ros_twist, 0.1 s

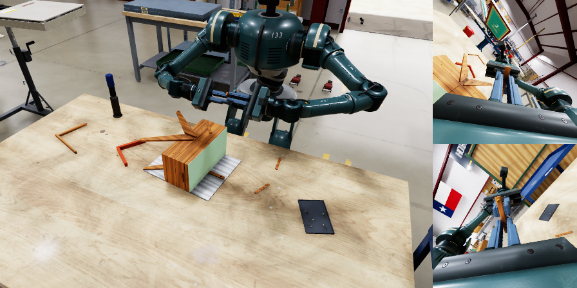R 441 -7 331, -2 100 1, 77 2 -64, 11. L 459 13 352, 0 -100 0, -77 0 64, 10. Base. Camera 1320 350 860, -72 -33 -61, -42 91 1

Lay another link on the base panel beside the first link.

right_twist: {linear: {x: 0.000, y: 0.000, z: 0.000}, angular: {x: 0.00, y: 0.00, z: 0.00}}
right_gripper: {position: 0.013}
left_twist: {linear: {x: 0.000, y: 0.000, z: 0.000}, angular: {x: 0.00, y: 0.00, z: 0.00}}
left_gripper: {position: 0.000}
cmd_vel: {linear: {x: 0.000, y: 0.000}, angular: {z: 0.00}}
